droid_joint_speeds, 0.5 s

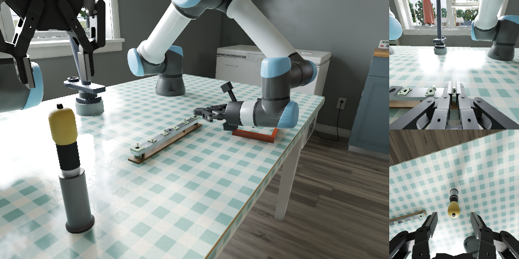R joints -14 -8 108 100 90 1, 508 -392 277, -1 0 -100, -26 -97 0, 63. L joints 15 50 77 47 74 4, 425 118 60, -99 -3 -17, -3 100 1, 6. Camera 843 -585 342, -49 78 -39, 84 54 3

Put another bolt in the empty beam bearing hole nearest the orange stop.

[0.00, 0.00, 0.00, 0.00, 0.00, 0.00, 0.27, 0.00, 0.02, -0.01, 0.01, 0.00, 0.00, 0.93]
